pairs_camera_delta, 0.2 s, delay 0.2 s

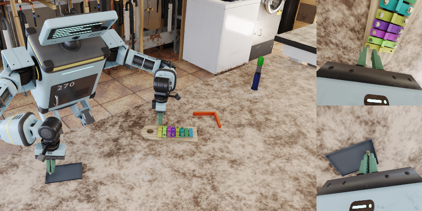R -445 264 1218, -17 85 50, -97 -7 -22, 4. L 10 76 1508, -4 85 53, -4 53 -85, 16. Base. Camera 915, 3 -85 -53

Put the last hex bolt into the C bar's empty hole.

R: position x=+42 y=-28 z=+12 rotation rx=+1.2 ry=-5.9 rz=-11.8 grip=-4 | L: position x=-18 y=-6 z=-33 rotation rx=+0.9 ry=-7.8 rz=+1.3 | base forward=+0 left=+0 turn_left=+0.0
